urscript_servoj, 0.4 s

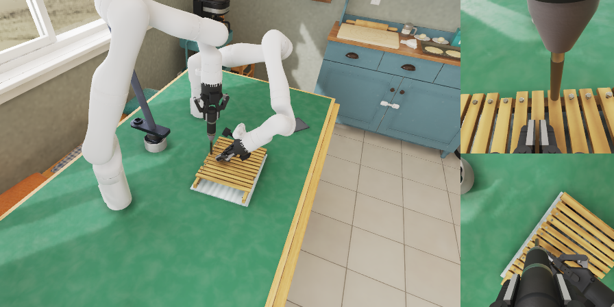R joints 30 21 -38 95 14 68 58, 277 17 257, 0 0 -100, 77 64 0, 36. L joints 11 65 -39 78 1 77 137, 334 -2 71, -70 -12 -70, -8 99 -10, 4. Camera 678 -801 889, -26 69 -67, 92 40 5
servoj([0.5314, 0.3654, -0.6625, 1.6660, 0.2454, 1.1942, 1.0170]) # right
rq_move(148) # right
servoj([0.1959, 1.1263, -0.6806, 1.3561, 0.0133, 1.3402, 2.3857]) # left
rq_move(244) # left

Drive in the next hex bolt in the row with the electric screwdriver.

servoj([0.5331, 0.3705, -0.6604, 1.6736, 0.2494, 1.1833, 1.0132]) # right
rq_move(178) # right
servoj([0.1953, 1.1321, -0.6776, 1.3637, 0.0179, 1.3239, 2.3890]) # left
rq_move(234) # left
